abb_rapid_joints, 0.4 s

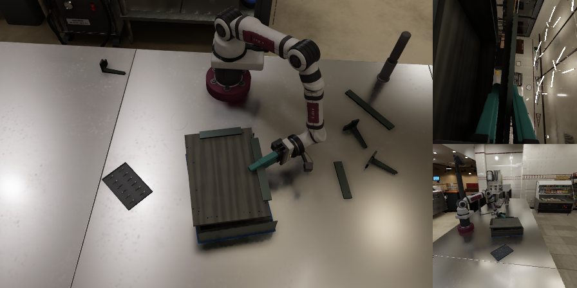R joints -46 70 93 -117 113 -144, 424 97 106, 59 -81 -1, 0 -1 100, 15. Camera 981 36 1108, -54 -5 -84, -8 100 0
MoveAbsJ [-46.2,69.5,92.9,-117.1,112.7,-144.1], vmax, fine, tool0;
g_MoveTo 15.2;

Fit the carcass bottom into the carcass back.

MoveAbsJ [-46.3,72.4,91.2,-119.2,113.4,-144.0], vmax, fine, tool0;
g_MoveTo 0.0;
